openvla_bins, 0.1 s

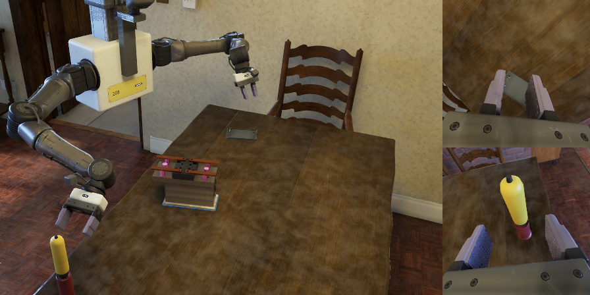R -403 220 1238, -31 82 -48, -94 -20 27, 75. L 124 -226 1930, 28 93 24, -94 32 -14, 31. Base. Camera 1046, 4 -86 -51

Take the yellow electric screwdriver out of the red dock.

124 137 123 128 128 128 205 128 128 128 128 128 128 85 128 128 128
